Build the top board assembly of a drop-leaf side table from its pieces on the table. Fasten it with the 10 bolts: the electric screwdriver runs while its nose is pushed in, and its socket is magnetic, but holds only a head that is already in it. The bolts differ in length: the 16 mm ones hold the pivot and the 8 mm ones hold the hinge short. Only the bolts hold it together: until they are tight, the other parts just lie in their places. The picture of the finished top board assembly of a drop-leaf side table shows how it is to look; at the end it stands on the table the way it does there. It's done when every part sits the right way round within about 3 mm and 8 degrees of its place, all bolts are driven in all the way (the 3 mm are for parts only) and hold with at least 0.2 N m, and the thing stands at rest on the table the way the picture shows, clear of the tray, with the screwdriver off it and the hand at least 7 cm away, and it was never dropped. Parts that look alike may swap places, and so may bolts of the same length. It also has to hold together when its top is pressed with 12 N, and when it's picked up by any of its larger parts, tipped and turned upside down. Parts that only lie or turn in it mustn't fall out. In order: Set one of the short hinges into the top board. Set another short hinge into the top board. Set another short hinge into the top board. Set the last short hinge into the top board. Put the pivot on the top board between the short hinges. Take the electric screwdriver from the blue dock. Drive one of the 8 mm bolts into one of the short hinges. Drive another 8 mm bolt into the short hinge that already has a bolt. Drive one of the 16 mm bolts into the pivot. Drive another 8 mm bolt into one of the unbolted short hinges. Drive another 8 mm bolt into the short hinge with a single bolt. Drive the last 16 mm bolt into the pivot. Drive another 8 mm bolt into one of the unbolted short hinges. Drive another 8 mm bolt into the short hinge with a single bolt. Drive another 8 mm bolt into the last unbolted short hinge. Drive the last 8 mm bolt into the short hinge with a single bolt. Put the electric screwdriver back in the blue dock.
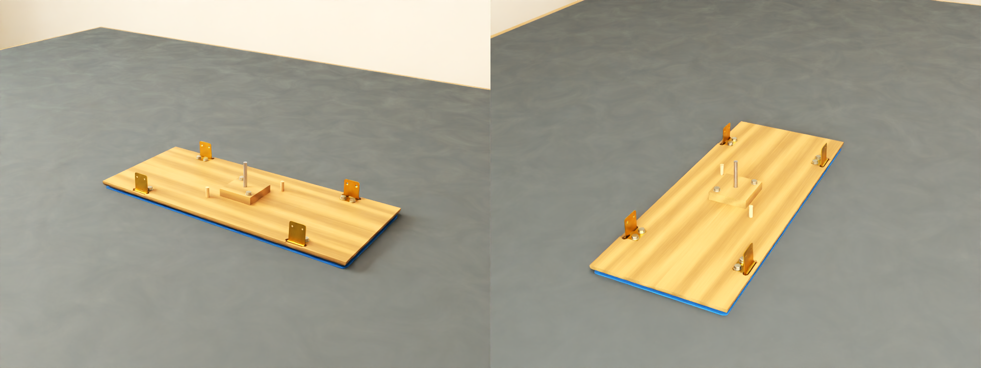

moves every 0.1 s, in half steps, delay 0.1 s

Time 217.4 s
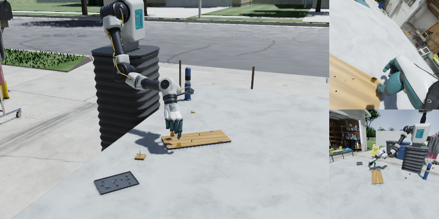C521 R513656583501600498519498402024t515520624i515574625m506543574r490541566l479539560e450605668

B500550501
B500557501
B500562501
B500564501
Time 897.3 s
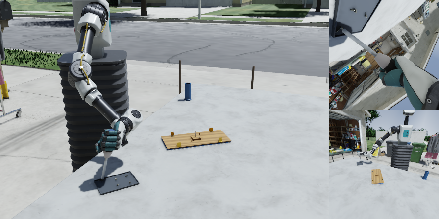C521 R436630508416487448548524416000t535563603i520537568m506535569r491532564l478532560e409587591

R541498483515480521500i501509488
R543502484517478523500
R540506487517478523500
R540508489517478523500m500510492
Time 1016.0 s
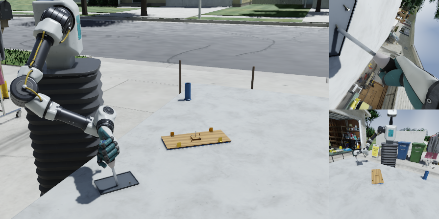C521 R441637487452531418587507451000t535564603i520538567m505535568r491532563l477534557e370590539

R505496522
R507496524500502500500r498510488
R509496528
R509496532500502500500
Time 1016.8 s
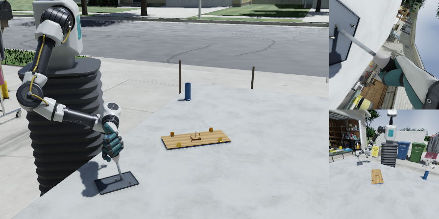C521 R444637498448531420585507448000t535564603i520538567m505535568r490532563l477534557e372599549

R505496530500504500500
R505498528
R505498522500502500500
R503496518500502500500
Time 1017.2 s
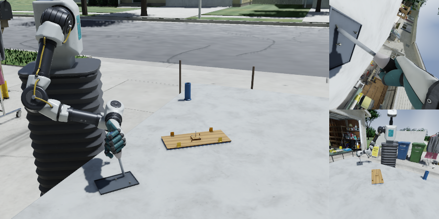C521 R445637504447531421584507446000t535564603i520538567m505535568r491532563l477534557e373603554

R503496514500502500500
R504498510
R502498506
hold
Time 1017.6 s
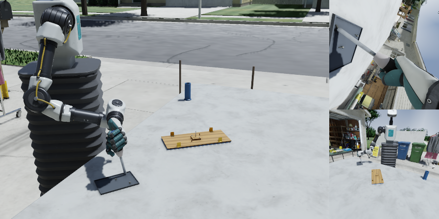C521 R445637506446531422583507445000t535564603i520538567m505535568r491532563l477534557e373604556

hold
Rr500510488
hold
Rm500509492
hold
Rr499510488
hold
Rm500510493
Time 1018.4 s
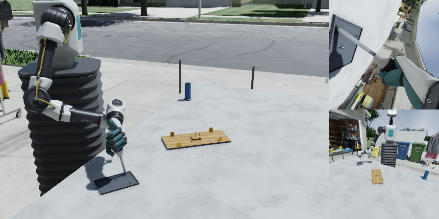C521 R445637506446532422583507445000t535564603i520538567m506535568r491532563l477534557e373604556

hold
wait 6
Rr498510488
hold
hold
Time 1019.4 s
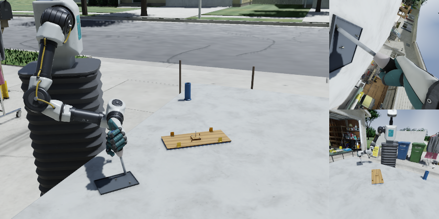C521 R445637506446532422583507445000t535564603i520538567m506535568r491532563l477534557e373604556

hold
Rr499510488
hold
Rl500509493
hold
hold
Rm500510493
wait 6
R502496504
R502494504l501509492
R502490502r500510488
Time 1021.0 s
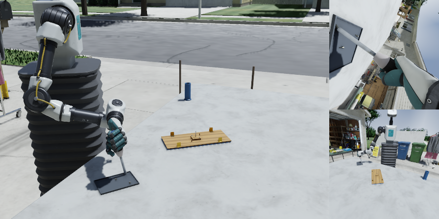C521 R445637506446532422583507445000t535564603i520538567m506535568r491532563l477534557e373604556

R500486502m499510493
R500486502
R500490496506504500500r499510488
R498494490512508500500
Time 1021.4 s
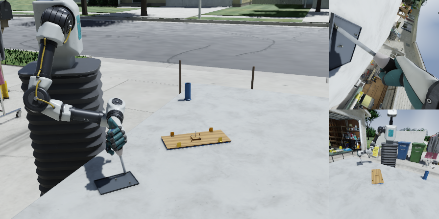C521 R445636506445531422583507445000t535564603i520538567m505535568r491532563l477534557e374603555

R497502486518514503500
R495510482524518503500
R493514478528520503500
R491514478530520503500
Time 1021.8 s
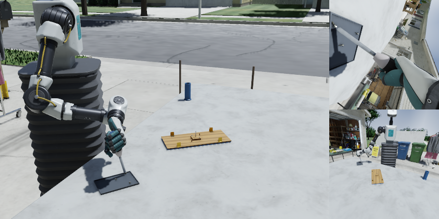C521 R443638503437540433577517438000t535564603i520538567m505535568r491532563l477534557e377600548

R489514480530520503500
R489516482528520503500l501509493
R487518484528520503500
R487518484530520503500
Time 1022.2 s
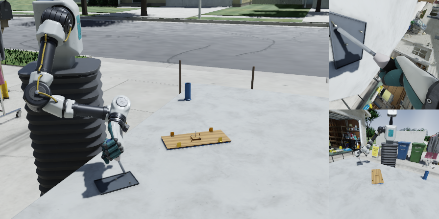C521 R440643499427549452566533433000t535564603i520538567m505535568r491532563l477534557e381594540

R487518486528520503500
R486518488528520503500m500510494r498510488
R484518489528520503500
R486516490528520501500
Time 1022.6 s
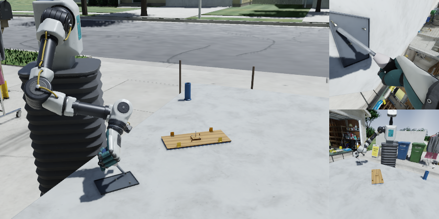C521 R436648496420554474555549432000t535564603i520538567m505535568r491532563l477534557e385588534

R486518494528520501500m500510493
R484520495528520501500
R484522499528520503500r499510488
R484522497528520503500
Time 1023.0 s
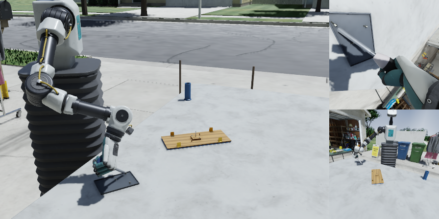C521 R433653495416554497544564436000t535564603i520538567m505535568r490532563l477534557e389584531

R484520499528520503500i500509490l501509494
R484518501528520501500
R482518503528520501500
R480518503526518503500
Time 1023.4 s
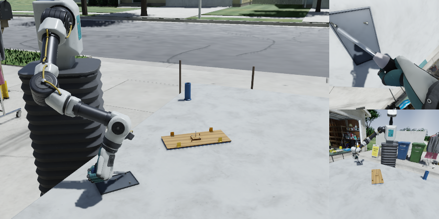C521 R429658496416550521533577446000t535564602i520538567m505535568r491532563l477534557e394585531

R484514503522516503500
R488508506516512501500
R492502506508506498500
R496498504
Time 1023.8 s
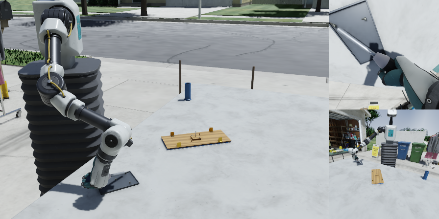C521 R426661497418544537525585454000t535564602i520538567m505535568r491532563l477534557e398586533

hold
Rl500509493
hold
Ri501509490
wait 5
Rl501509493
Rr500510488
hold
hold
hold
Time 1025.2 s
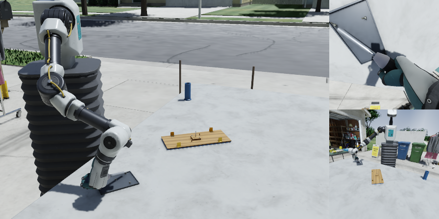C521 R426661497418544537526585455000t535564603i520538567m506535568r490532563l477534557e398586533

hold
hold
Rr499510488
Rm500509492
hold
hold
hold
hold
Rr498510488
Rm500510493
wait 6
R502496502r499510487
R512500494498492498500
R522504491498484498500l501509494
R520504497
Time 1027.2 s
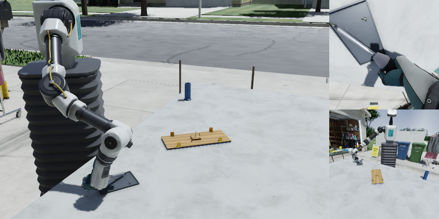C521 R428662496416545532528585456000t535564603i520538567m506535568r491532563l477534557e402588535

R510502504500494500500
R502500506
R500500506m499510493
R500498506
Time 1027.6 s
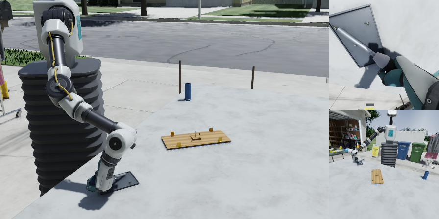C521 R430664496415544530529585456000t535564603i520538567m505535568r491532563l477534557e404589537

R500496512498502498500r500510487
R491496522498512498500
R481496531498522498500i501509491
R475494539500530500500m500510493
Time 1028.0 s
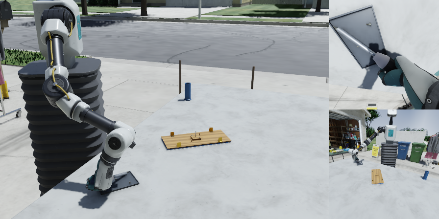C521 R428664500418545536526585454000t535564603i520538567m505535568r491532563l477534557e399588535

R474494543500534500500
R476494545500536500500
R480494545500532500500r499510487
R493494532500520500500
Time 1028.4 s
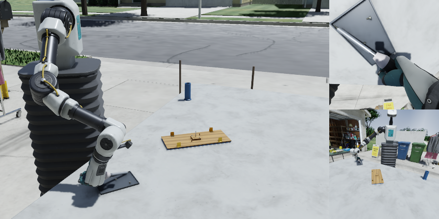C521 R423664509429544555514585449000t535564603i520538567m505535568r491532563l477534557e390582530

R503494516
R506496508
R504498506
hold
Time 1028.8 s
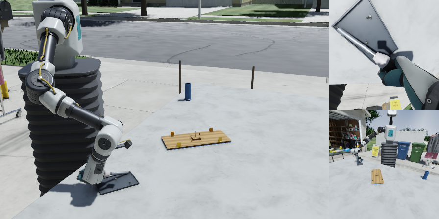C521 R424664511431544558512585449000t535564603i520538567m505535568r491532563l477534557e389582529

hold
R502494504
R500492502
R498492498498498500500m500510493
R496490496
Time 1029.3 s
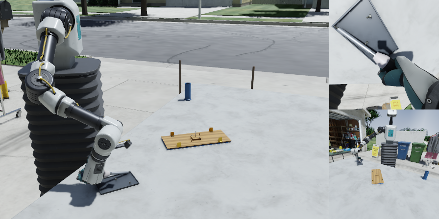C521 R423663511431544558512585449000t535564602i520538567m505535568r491532563l477534557e389581529

R492486490r498510487
R491482486l500509493
R489484484
R490488488
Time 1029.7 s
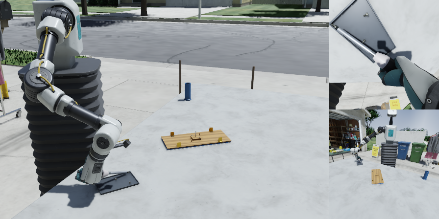C521 R422661509431544557512585449000t535564603i520538567m505535568r490532563l477534557e388578527

R494490494
Rr499510487
hold
Rl501509493
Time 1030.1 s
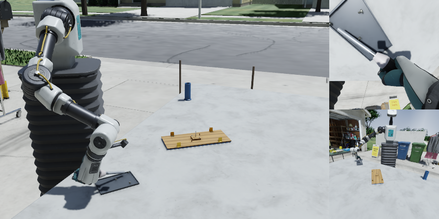C521 R421661507431544557512585449000t535564603i520538567m505535568r491532563l477534557e388577526

hold
hold
hold
Ri501509490
hold
hold
hold
hold
hold
hold
Rr500510487
hold
hold
hold
Rr499510487
hold
hold
Rm500509492
hold
hold
hold
Rl501509494
Rm500510493r498510488
Ri500509490
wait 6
Rr499510487
hold
hold
hold
Ri501509490
hold
hold
hold
hold
Rr500510488
hold
hold
Ri501509491
Rl500509494
R506494498504500504500m499510493r499510487
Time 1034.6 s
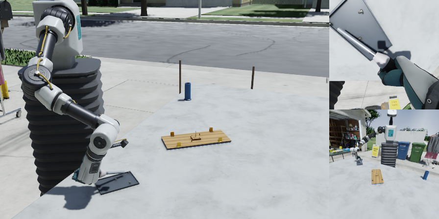C521 R421661507431544557512585449000t535564603i520538567m506535568r491532563l477534557e388577526

R514494497512498512500
R520494499515496517500
R522494501515496517500
R518492503513496516500
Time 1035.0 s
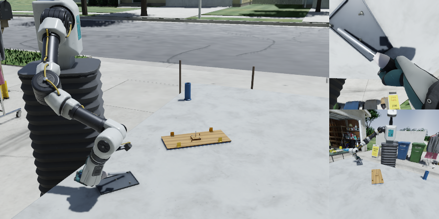C521 R423660506427533559505590456000t535564603i520538567m505535568r491532563l477534557e402587534

R512496508510496510500m500510493
R506500510
R502500508500498500500
R500500506r498510487l501509493
